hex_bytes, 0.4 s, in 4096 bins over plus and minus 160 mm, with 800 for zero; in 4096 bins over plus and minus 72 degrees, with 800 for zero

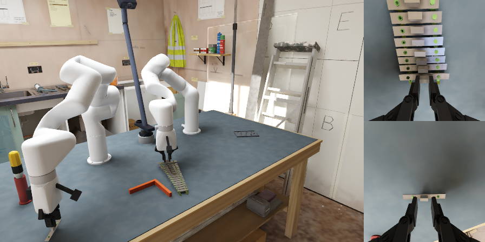R -449 558 688, 0 100 0, 3 0 -100, 27. L -90 568 1145, 0 100 0, -98 0 -21, 17. Camera 613, -1 31 95, 100 2 0

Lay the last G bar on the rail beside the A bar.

800800800800800800B2A7FB800842800800800E73
